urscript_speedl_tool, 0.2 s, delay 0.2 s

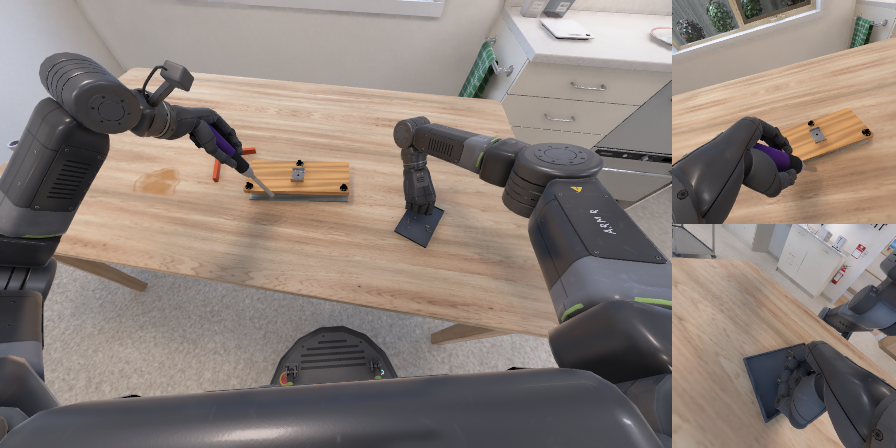R 255 546 397, 17 99 0, 13 -2 -99, 0, tips 17 39 106, 20 52 108, 6 44 66, -10 41 59, -21 41 54. L -219 336 385, 37 93 -3, 5 -5 -100, 22, tips 14 -27 124, 23 -62 125, 6 -66 125, -11 -43 57, -22 -41 51. Base. Head -3 53. Camera 558, 0 85 53, 100 -1 0

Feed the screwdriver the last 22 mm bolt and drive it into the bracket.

speedl(in_tool([0.000, 0.000, 0.000, 0.00, 0.00, 0.00]), a=5) # right
rq_move(255) # right
set_thumb([0.000, 0.000, 0.000]) # right
set_index([0.000, 0.000, 0.000]) # right
set_middle([0.000, 0.000, 0.000]) # right
set_ring([0.000, 0.000, 0.000]) # right
set_little([0.000, 0.000, 0.000]) # right
speedl(in_tool([0.000, 0.000, 0.000, 0.00, 0.00, 0.00]), a=5) # left
rq_move(236) # left
set_thumb([0.000, 0.000, 0.000]) # left
set_index([0.000, 0.000, 0.000]) # left
set_middle([0.000, 0.000, 0.000]) # left
set_ring([0.000, 0.000, 0.000]) # left
set_little([0.000, 0.000, 0.000]) # left
set_base([0.000, 0.000, 0.00])
set_head([0.00, 0.00])
